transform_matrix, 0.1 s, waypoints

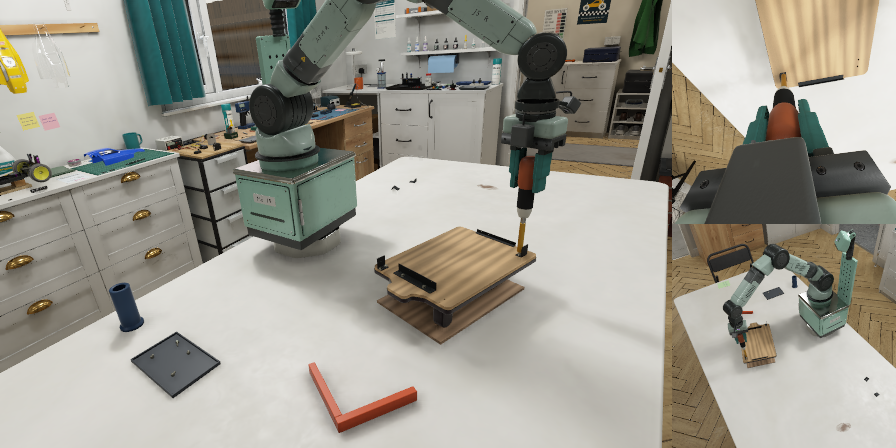R 556 31 242, 0 1 -100, -95 30 0, 34. Camera 717 -763 517, -57 71 -41, 80 59 -8
matrix: -0.303 -0.953 0.002 0.556 -0.953 0.303 0.006 0.031 -0.006 0.000 -1.000 0.242; gripper: 0.034

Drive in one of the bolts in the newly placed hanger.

matrix: -0.303 -0.953 0.003 0.556 -0.953 0.303 0.006 0.031 -0.006 -0.001 -1.000 0.242; gripper: 0.024
